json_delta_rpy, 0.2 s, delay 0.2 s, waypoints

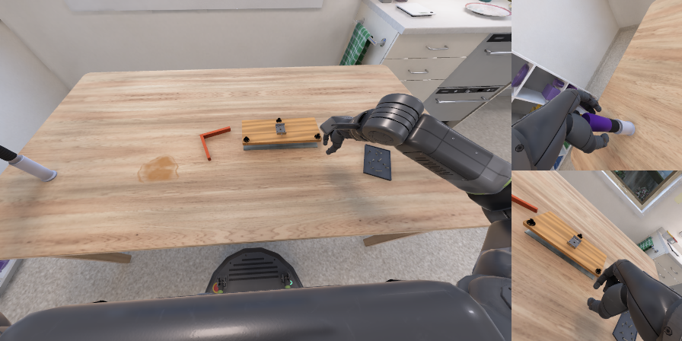R 440 -247 143, 0 0 -100, 100 1 0, 10, tips 15 29 124, 15 64 125, 6 44 74, -10 40 66, -21 39 59. L 471 733 195, -9 -4 -100, -48 -88 8, 45, tips 15 -17 124, 24 -76 126, 6 -77 126, -10 -40 66, -21 -40 59. Base. Head -3 53. Camera 109 -3 553, 53 -4 -85, -6 -100 1

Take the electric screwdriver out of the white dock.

{"right": {"position": {"x": -0.6, "y": -0.1, "z": -0.6}, "thumb": {"thumb_x": -0.3, "thumb_y": 0.6, "thumb_z": 0.0}, "index": {"index_x": 0.5, "index_y": -0.1, "index_z": 0.6}, "middle": {"middle_x": 0.0, "middle_y": 0.1, "middle_z": 0.1}, "ring": {"ring_x": 0.0, "ring_y": -0.1, "ring_z": -0.7}, "little": {"little_x": 0.0, "little_y": 0.4, "little_z": -0.5}}, "left": {"position": {"x": 1.1, "y": -0.9, "z": -19.0}, "rotation": {"roll": -0.2, "pitch": 0.0, "yaw": -0.9}, "grip": 0.46, "thumb": {"thumb_x": -0.6, "thumb_y": -1.3, "thumb_z": 0.0}, "index": {"index_x": 0.0, "index_y": 0.1, "index_z": 0.0}, "middle": {"middle_x": 0.5, "middle_y": 0.2, "middle_z": -0.1}, "ring": {"ring_x": 0.0, "ring_y": -0.1, "ring_z": 0.0}, "little": {"little_x": 0.1, "little_y": 0.0, "little_z": -0.7}}, "base": {"forward": 0.0, "left": 0.1, "turn_left": 0.0}}
